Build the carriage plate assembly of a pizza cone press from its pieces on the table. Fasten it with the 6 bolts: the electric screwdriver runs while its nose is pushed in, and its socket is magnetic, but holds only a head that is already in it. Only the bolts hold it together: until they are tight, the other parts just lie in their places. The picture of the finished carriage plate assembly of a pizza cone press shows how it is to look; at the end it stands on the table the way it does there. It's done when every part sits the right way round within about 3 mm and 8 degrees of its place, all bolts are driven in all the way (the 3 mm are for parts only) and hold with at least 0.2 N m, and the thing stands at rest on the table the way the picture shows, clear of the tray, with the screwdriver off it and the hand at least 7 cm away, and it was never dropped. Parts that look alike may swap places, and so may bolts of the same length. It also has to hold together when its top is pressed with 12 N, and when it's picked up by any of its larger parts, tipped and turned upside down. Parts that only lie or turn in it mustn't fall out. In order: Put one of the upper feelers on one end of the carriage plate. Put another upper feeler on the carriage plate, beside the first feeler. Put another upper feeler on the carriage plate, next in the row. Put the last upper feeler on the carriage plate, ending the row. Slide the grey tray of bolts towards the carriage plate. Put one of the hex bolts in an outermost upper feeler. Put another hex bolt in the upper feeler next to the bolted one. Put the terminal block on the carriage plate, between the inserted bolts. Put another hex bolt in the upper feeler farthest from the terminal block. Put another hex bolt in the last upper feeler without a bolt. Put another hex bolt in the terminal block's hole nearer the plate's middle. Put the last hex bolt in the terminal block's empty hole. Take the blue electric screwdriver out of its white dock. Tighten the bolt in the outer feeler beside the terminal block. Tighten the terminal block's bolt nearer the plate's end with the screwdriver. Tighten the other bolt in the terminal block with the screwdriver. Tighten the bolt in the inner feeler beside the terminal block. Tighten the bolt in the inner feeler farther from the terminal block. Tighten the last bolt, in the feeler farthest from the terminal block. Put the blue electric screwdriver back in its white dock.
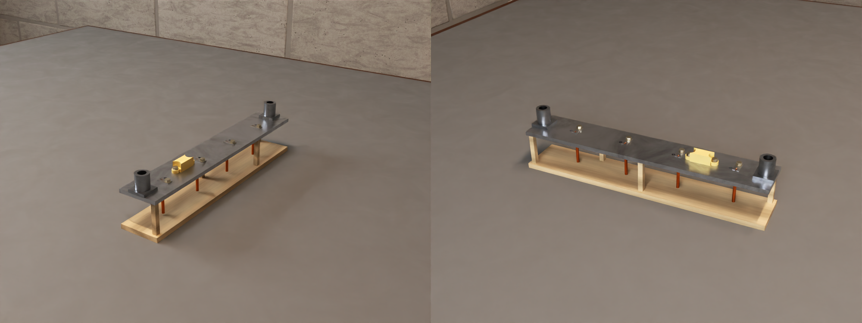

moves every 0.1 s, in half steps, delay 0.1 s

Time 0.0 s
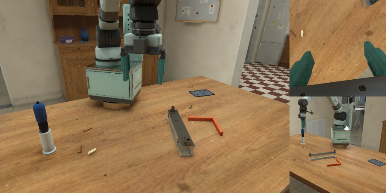C523 R500543380500600500597500476094e472448448

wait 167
R500496500
R500488500
R496480500500504500500
R488480500500514500500
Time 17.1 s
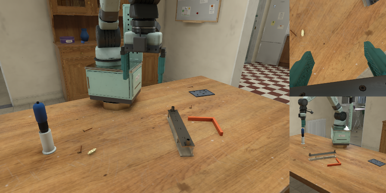C523 R500540380500600500597500475094e472448449

R478486501500526500464
R469494501500538500500
R462502501500546500500
R460508502500552500500
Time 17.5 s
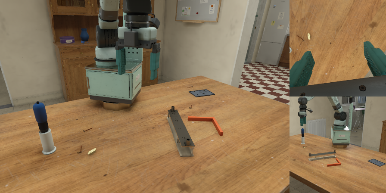C523 R494539380500600500587500451078e471446451

R457514503500556500500
R454518504500558500500
R454520504500558500500
R454522504500558500500
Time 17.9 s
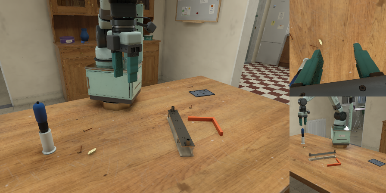C523 R484542381500600500559500420058e470445451

R454526504500556500500
R454528504500556500500
R454530504500558500500
R454532504500558500500
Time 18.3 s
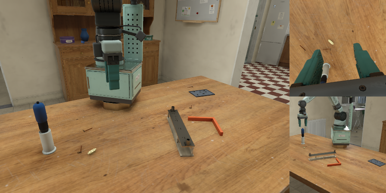C523 R475548382500600500521500402058e469446450

R456534505500556500500
R455538506502556501500
R458538506499556502500
R458542506499556502500
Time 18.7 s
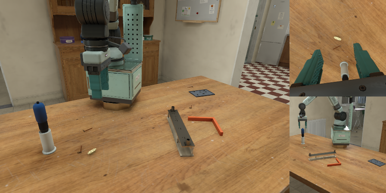C523 R465556383500600500478500402058e469448448

R458542506500554500500
R457546507500554500500
R457550507500554500500
R459552507500552500500
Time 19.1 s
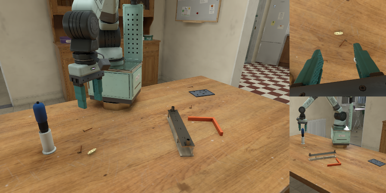C523 R456566384500600500441500419058e469452442

R459558507500552500500
R462564506500550500500
R462572506500550500500
R465576505500546500500
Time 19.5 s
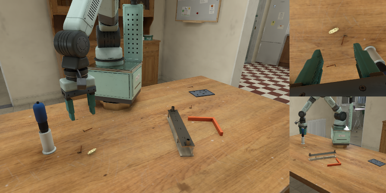C523 R447582386500600501413501451058e468459434

R469582505499542502500
R475580504499534502500
R479578504500526500500
R487570502498516499500
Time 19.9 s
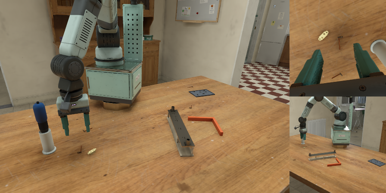C523 R442597387500600501404500471058e465470424

R492562502498510499500
R495552501500506500500
R497540501
R500528500
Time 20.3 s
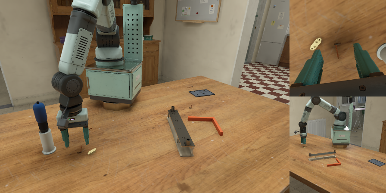C523 R441608387500600501403500476058e462478419

R500518500
hold
hold
hold
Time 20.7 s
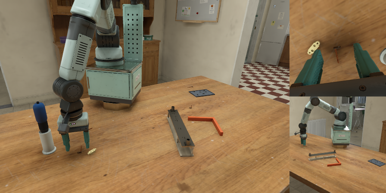C523 R441611387500600501403500476058e461479418

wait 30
R500500500500502500464
R500502500
R502506501
R503508499
R501508498
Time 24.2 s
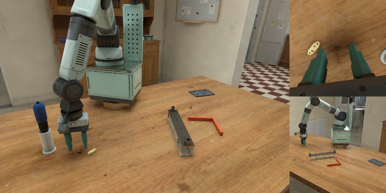C523 R441612387500600501403500476022e461480418

R501508498
R500508500
R502508501
R500510500
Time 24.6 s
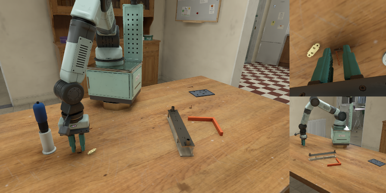C523 R441613387500600501403500476022e461481417

R500510500
R500508500
R500508500
R500508500
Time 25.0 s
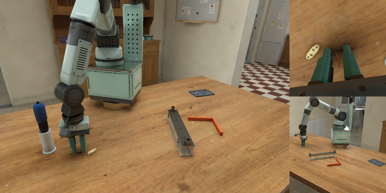C523 R441615387500600501403500476022e460483416

R500508500
R500508500
R500506500
R500506500
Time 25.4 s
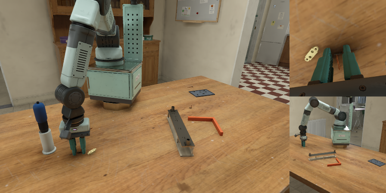C523 R441617387500600501403500476022e460484416

R500506500
R500506500
R500500500
hold
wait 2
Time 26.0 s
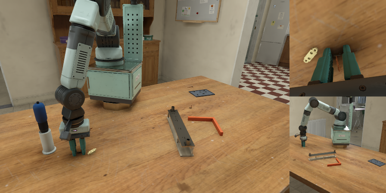C523 R441618387500600501403500476022e460485415

hold
hold
hold
hold
R500502500500500500478
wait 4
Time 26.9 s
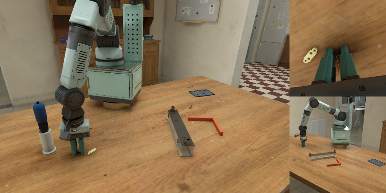C523 R441618387500600500403500476014e460485415

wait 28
R502498501
R502490501
R503478502500498500500
R512464502500496500500
R523458504502490501500
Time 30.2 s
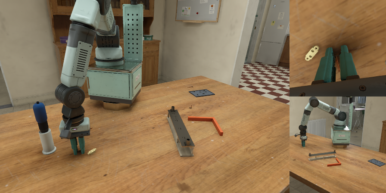C523 R442614387500600501403500475014e461481417

R537460507504476500500
R551468511507462500500
R560474516508452498500
R562480520508448498500
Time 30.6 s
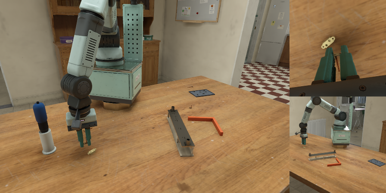C523 R451607389500600504410502456014e469475422

R564482521511444497500
R563486522511444497500
R562488524510444499500
R559490527510444499500
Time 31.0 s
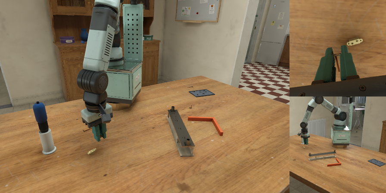C523 R464603394499599511435508424014e477473425

R556490527511444497500
R552492530511444497500
R551492532511444497500
R548492530510444499500
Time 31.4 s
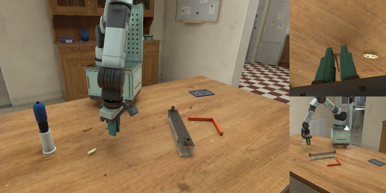C523 R476601400495598517472515405014e484471429

R548490532511442497500
R547492534511442497500
R543494534510444499500
R539494536512442500500
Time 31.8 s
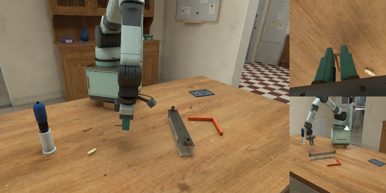C523 R486599407488597521514522404014e490470433

R536492534512444500500
R536492534513442498500
R532494532513442498500
R532494532512440500500
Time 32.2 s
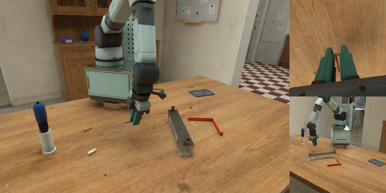C523 R493598414480595522553530420014e495469437

R530494531513440501500
R529492530513440501500e517498514
R525494528513442501500
R525494526513442501500
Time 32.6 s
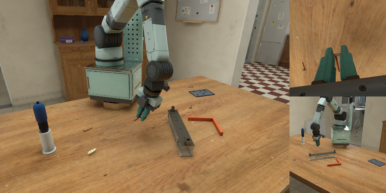C523 R500596420470593520581536454014e499468440

R525494526512442502500
R524494523514440503500
R522494522514440503500
R521494519514440503500
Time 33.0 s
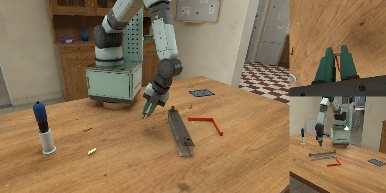C523 R505595425461591514592540496014e504468444

R522494517513440505500
R522494515513442505500
R524494511513440505500
R525496509512440507500
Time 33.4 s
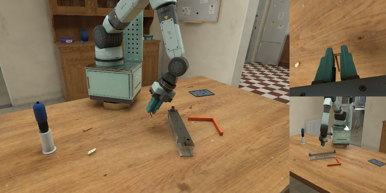C523 R509594429454589505582541540014e508468448

R527496509512440507500
R527496509513440510500
R528496504513440510500
R528498504511442509500
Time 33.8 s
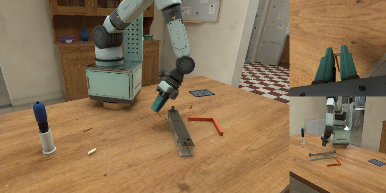C523 R515593431450586491554539575014e512469452

R530498504511442509500
R533498503512440511500
R536500502511440513500
R538500501508440514500
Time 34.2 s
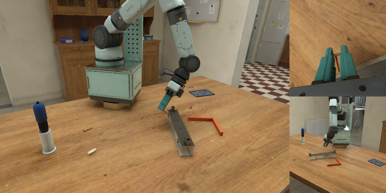C523 R522592431450584477513534593014e516471456

R541500501506442513500
R543500502506442513500
R545502503506442513500
R546504501505442515500
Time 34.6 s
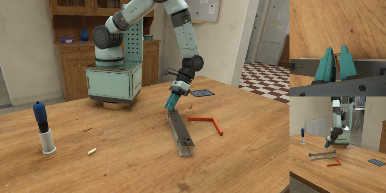C523 R531592431456581461469527591014e520472460

R548506505504442516500
R549506507504442516500
R551506508503442515500
R553508507501444514500
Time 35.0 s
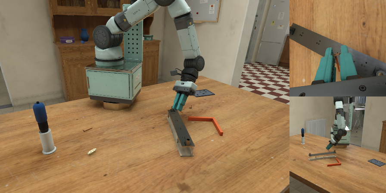C523 R541594432467578447431518570014e525475465

R556510511500444516500
R555512513500444516500
R552516514498446515500
R549522514497450514500
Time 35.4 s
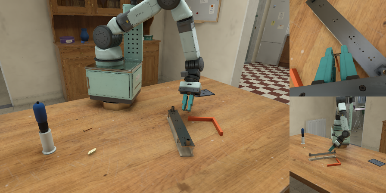C523 R553596434482575436407508536014e529479470

R542524515496458511500
R534530513497466510500
R522534510497480505500
R511536509499490502500
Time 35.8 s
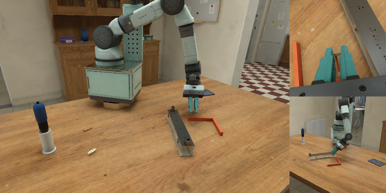C523 R561602437494572431400500508014e534485473

R504530505
R501520503
hold
hold
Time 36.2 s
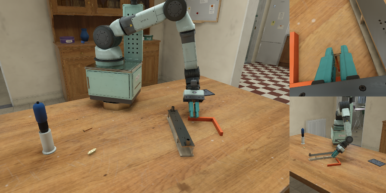C523 R562607438496572431400500506014e535489474

R500500500
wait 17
R501500503
R501500505502498501500
R503500511504498500500
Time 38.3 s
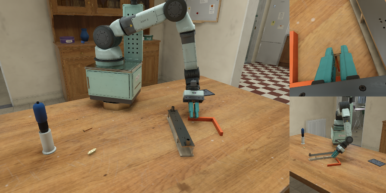C523 R562607439496572431400500506014e535489474

R504498514512500500500
R504496514522500499500
R502494513532500500500
R502494513538500499500
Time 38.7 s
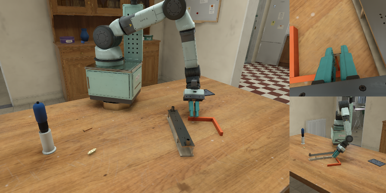C523 R563607441497580440400500505015e532484469

R500494512538500499500
R499496513539500497500
R501498514539500497500
R501498514539500500500
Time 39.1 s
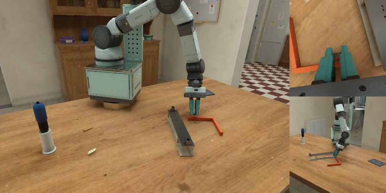C523 R563606444498593464400500505015e523480456

R501500514539500500500
R500502512536500498500
R500502512533500498500
R501502510526500499500
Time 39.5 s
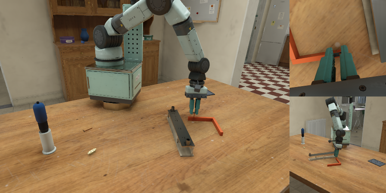C523 R563606447499599490400500505015e514483442

R500500507517500498500
hold
hold
hold
